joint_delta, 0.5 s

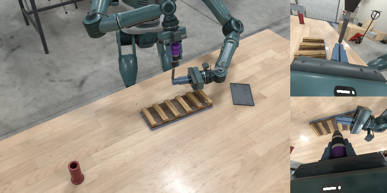R joints 85 18 -74 102 -114 95 -116, 487 0 233, 39 11 -91, -26 97 0, 36. L joints 48 32 -68 72 -31 58 -102, 482 9 96, -8 -99 -9, -100 8 0, 2. Torso joints 354. Base. Camera 1403 -338 949, -70 16 -70, 22 98 1

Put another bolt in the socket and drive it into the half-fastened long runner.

R494501494504493496503464 L500501502502503501499503 B500500500
